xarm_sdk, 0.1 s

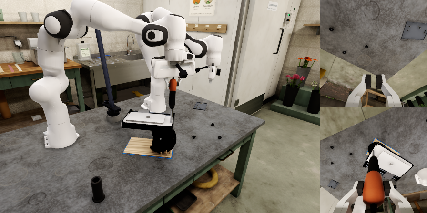R 541 44 393, 1 0 -100, -34 -94 0, 34. L 434 501 300, 0 0 -100, -57 82 0, 9. Camera 1133 -550 649, -69 60 -41, 65 76 2
right.set_servo_cartesian([541.1, 44.1, 392.9, -179.9, -0.5, -19.9])
right.set_gripper_position(361)
left.set_servo_cartesian([433.7, 501.5, 300.2, -180.0, -0.1, -145.0])
left.set_gripper_position(91)

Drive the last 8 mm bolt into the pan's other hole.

right.set_servo_cartesian([541.2, 44.1, 393.9, -180.0, -0.3, -20.1])
right.set_gripper_position(257)
left.set_gripper_position(99)
